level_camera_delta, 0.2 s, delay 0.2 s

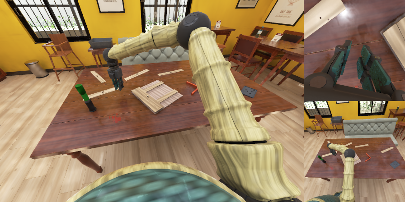R -253 459 645, 1 100 -1, 96 -2 -28, 24. Base. Camera 548, 0 69 72, 100 0 0

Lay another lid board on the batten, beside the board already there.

R401507520501549500500 B500500500
